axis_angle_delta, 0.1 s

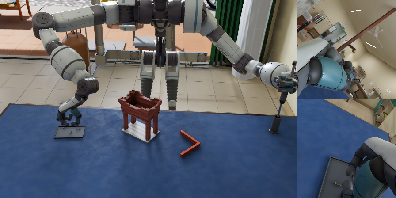R 645 -434 806, 11 3 -99, -8 -100 -4, 2, tips 24 42 133, 27 75 136, 9 54 93. L 578 554 1062, 24 -97 9, -95 -26 -19, 0, tips 47 -80 126, 30 -52 80, 8 -50 80. Base. Camera 1868 71 1803, -83 -7 -55, -8 100 0

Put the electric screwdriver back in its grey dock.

right position: 0.0 0.0 0.0; thumb: 0.0 0.1 0.0; index: 0.0 0.0 0.0; middle: 0.0 0.0 -0.1
left position: 0.0 0.1 -2.6; rotation: 0.97 0.23 -0.05 0.5; thumb: -0.1 -0.3 -0.2; index: 0.1 0.1 0.0; middle: 0.0 -0.1 -0.1
base: 0.0 0.0 0.0
